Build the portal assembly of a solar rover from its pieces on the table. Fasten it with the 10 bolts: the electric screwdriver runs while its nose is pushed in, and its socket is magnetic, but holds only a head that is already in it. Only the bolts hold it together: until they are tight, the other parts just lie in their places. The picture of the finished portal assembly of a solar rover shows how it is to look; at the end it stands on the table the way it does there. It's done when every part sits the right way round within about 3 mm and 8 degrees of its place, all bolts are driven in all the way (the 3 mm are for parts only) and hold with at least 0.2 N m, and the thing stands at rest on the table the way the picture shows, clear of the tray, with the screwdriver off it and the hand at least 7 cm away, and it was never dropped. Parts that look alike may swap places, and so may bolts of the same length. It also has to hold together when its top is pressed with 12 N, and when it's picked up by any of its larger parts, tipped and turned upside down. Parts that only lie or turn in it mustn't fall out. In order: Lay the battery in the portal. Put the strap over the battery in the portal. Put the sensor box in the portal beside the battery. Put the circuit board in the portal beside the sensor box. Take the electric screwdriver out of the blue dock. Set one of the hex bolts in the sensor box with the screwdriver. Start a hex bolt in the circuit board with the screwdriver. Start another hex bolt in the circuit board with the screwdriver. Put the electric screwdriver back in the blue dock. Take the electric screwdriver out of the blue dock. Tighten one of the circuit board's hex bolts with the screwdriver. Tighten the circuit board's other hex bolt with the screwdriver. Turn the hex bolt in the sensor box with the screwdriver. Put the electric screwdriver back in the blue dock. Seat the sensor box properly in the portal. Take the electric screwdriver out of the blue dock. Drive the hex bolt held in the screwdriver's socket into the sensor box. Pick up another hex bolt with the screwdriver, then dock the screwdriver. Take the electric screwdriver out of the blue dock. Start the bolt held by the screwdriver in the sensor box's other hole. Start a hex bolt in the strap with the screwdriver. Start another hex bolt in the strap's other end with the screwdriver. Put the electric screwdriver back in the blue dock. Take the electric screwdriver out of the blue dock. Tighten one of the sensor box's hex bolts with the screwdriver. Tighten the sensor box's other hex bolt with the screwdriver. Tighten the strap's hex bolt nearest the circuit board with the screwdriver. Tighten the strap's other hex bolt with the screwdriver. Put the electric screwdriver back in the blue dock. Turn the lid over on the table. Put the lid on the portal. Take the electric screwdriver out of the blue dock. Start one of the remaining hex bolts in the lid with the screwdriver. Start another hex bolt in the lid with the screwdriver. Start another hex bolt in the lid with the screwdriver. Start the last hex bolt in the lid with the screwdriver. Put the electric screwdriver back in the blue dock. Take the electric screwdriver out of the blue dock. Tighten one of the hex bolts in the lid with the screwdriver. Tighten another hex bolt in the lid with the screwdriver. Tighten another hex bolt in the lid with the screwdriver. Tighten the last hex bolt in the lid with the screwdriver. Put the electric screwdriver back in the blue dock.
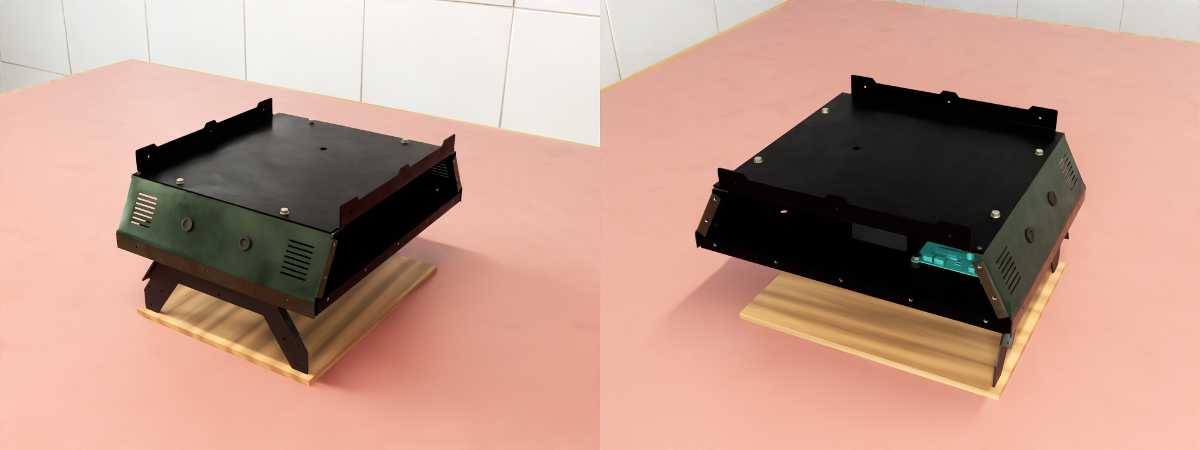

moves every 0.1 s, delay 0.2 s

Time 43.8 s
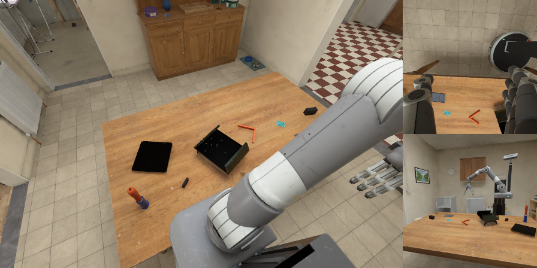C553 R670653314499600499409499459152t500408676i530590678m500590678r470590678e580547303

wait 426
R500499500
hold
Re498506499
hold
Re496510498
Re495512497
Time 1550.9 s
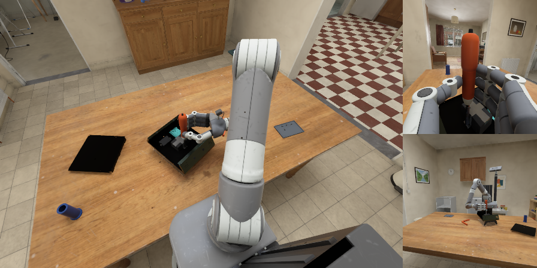C553 R485643366402496482482500598023t500474675i530520677m500520678r470520678e534555344

hold
hold
hold
hold
hold
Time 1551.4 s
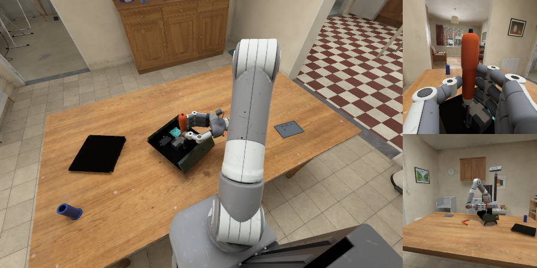C553 R485643366402496482482500598023t500474675i530520677m500520678r470520678e534555344

hold
hold
hold
hold
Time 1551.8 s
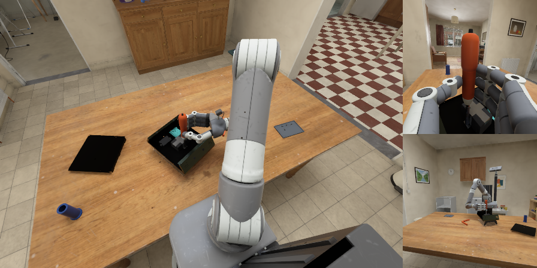C553 R485643366402496482482500598023t500474675i530520677m500520678r470520678e534555344

hold
hold
hold
hold
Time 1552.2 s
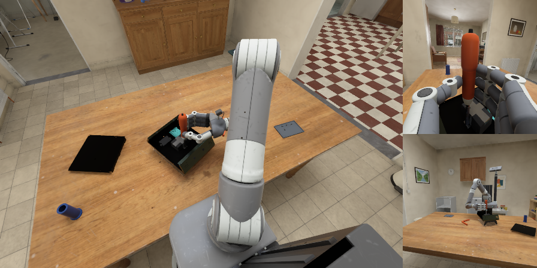C553 R485643366402496482482500598023t500474675i530520677m500520678r470520678e534555344

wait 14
R500502499
hold
R500502500
R500502500
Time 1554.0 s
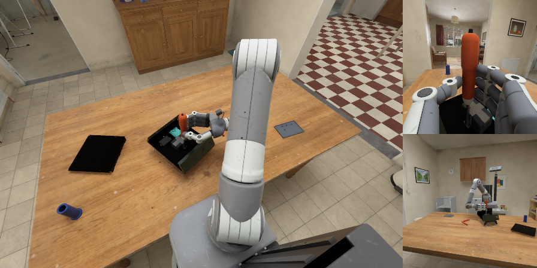C553 R485644366402496482482500598023t500474675i530520677m500520678r470520678e534555344

hold
hold
hold
hold
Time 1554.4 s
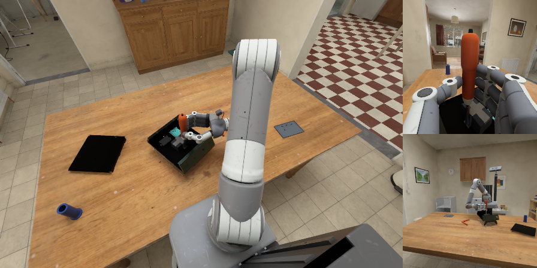C553 R485644366402496482482500598023t500474675i530520677m500520678r470520678e534555344

hold
hold
hold
hold
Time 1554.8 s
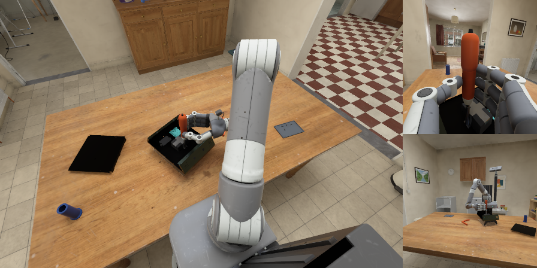C553 R485644366402496482482500598023t500474675i530520677m500520678r470520678e534555344

hold
hold
hold
hold
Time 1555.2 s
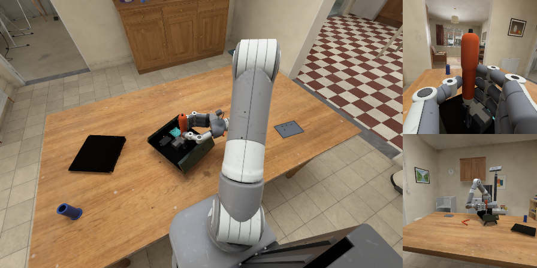C553 R485644366402496482482500598023t500474675i530520677m500520678r470520678e534555344

hold
hold
hold
hold
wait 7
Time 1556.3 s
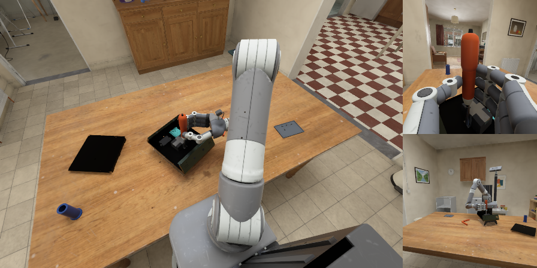C553 R485644366402496482482500598023t500474675i530520677m500520678r470520678e534555344

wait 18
R500499500
R500496500
R501492499
R501487499
R501487498
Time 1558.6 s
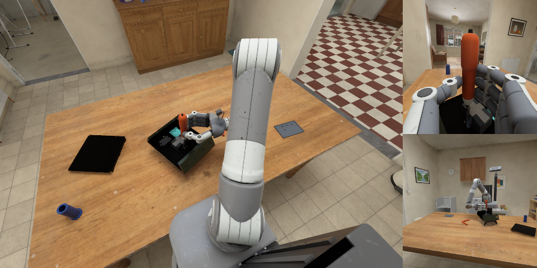C553 R485643366402496482482500598023t500474675i530520677m500520678r470520678e534555343

R501489499
R501494500
R500497500
hold
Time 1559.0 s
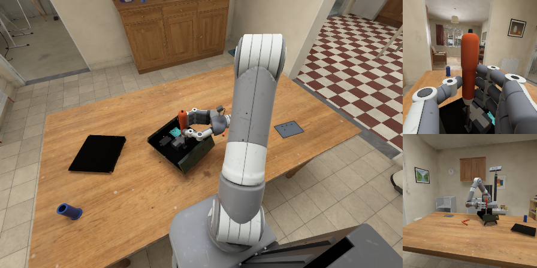C553 R486638366402497482482500598023t500474675i530520677m500520678r470520678e534551340

hold
hold
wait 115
R500492499
R500483499
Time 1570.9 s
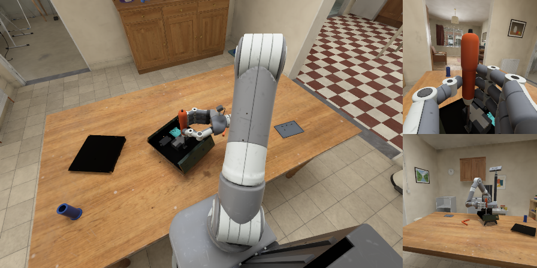C553 R486638365402496482482500598023t500474675i530520677m500520678r470520678e534551339

R500474498e494484482
R498467498
R488471493499496500500
R477482486499492500500
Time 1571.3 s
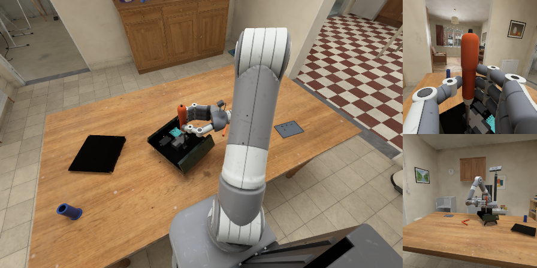C553 R486629365402497482482500598023t500474675i530520677m500520678r470520678e533546334

R467493482500489501500
R461499479500487501500
R459501476500487500500
R458500475500487500500
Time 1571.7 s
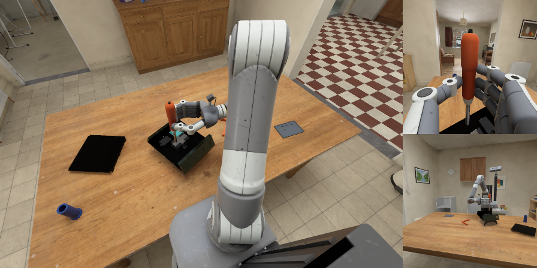C553 R474623358405497469469500595023t500474675i530520677m500520678r470520678e528541328

R457500473500486500500e474500499
R458501472500486499500
R457502473500487499500
R456502476500487500500
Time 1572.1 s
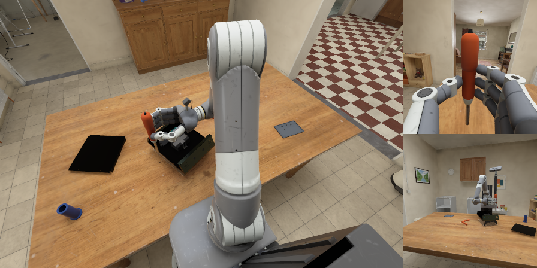C553 R455623346414497450450501586023t500474675i530520677m500520678r470520678e518541328

R457502479500487500500
R457502478500487500500e471508502
R457501477500487500500
R456502476500487499500
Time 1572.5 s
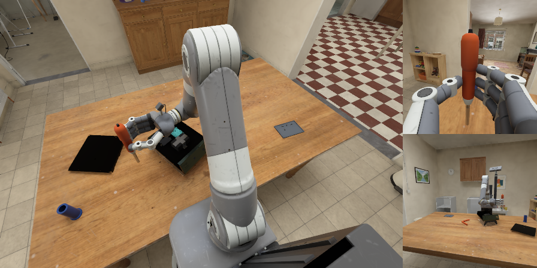C553 R436624335426497433433501574023t500474675i530520677m500520678r470520678e507544329

R457502476500487499500
R458501475500487500500m500487495
R458501475500487500500e468514497
R457502474500488500500
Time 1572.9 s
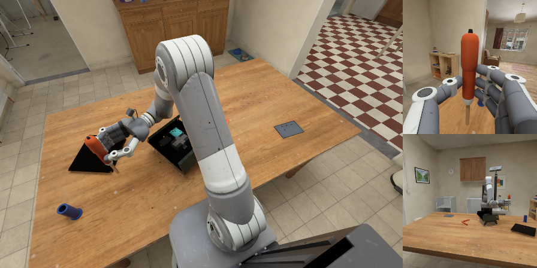C553 R417626324443497418418501557023t500474675i530520677m500520678r470520678e493549330

R456502474500488500500
R455502476500487500500
R454503478500487500500
R453504477500488500500e463531495
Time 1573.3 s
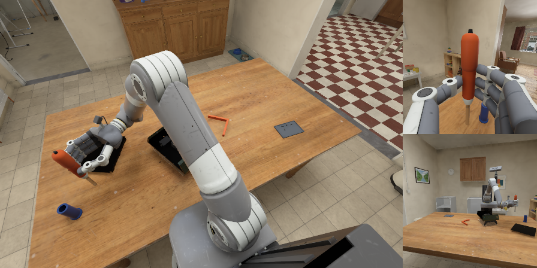C553 R397627312461497408408501539023t500474675i530520677m500520678r470520678e479557330

R454502476500488500500
R455500475500488500500
R464502479500490500500
R474507484500493500500
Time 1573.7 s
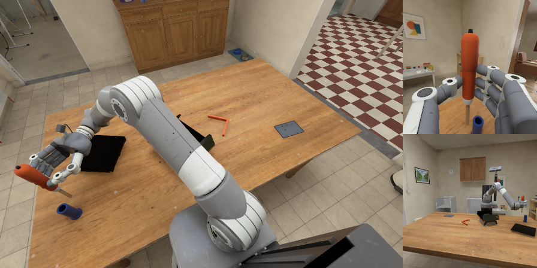C553 R377628301482498402402502518023t500474675i530520677m500520678r470520678e462571329

R486510491500497500500
R495512498
R499507501
hold
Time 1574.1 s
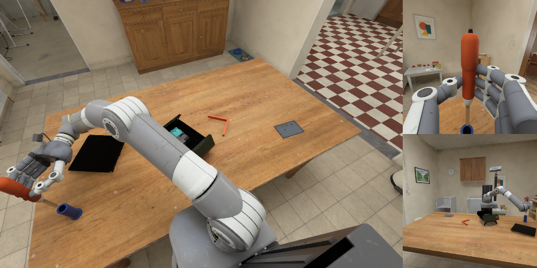C553 R367632294493498400400502507023t500474675i530520677m500520678r470520678e452585326

hold
hold
hold
hold
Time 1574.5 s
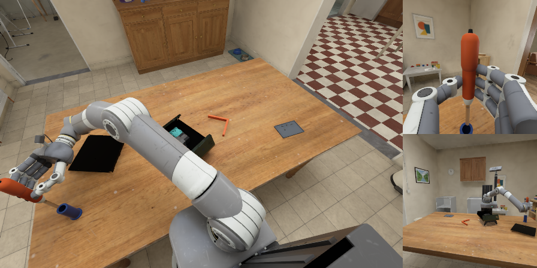C553 R367633294491498400400502509023t500474675i530520677m500520678r470520678e451586327

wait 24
R501501500
R500506499500500499500
R500512499e495508498
R500520500499500499500
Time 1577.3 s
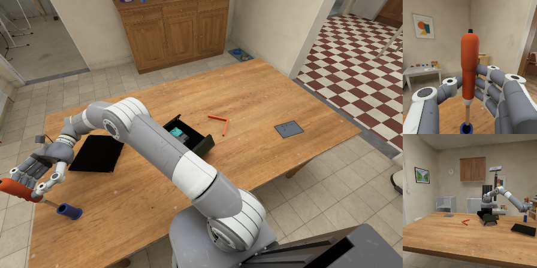C553 R367634294491498400400502509023t500474675i530520677m500520678r470520678e451586327

R500527500m500488496
R500530501
R501531500
R502529500
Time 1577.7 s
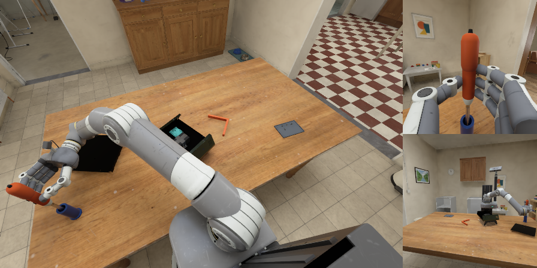C553 R367643294491497400400503509023t500474675i530520677m500520678r470520678e449592327

R503525500
R502519500e496511499
R500513499
R499509498
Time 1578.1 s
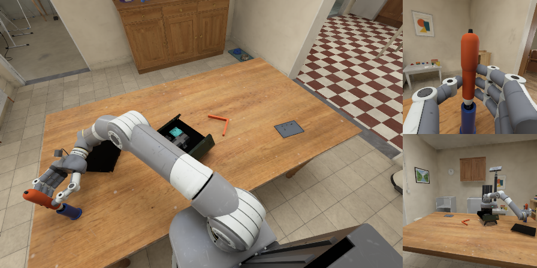C553 R368656294491497400400503508023t500474675i530520677m500520678r470520678e448601329

R500507499t500517494i500492497m500491497r500490497
R500503500t500506498i500497499m500497499r500497499
Rt500499500i500501500m500501500r500501500
Rt500498500i500502500m500502500r500502500
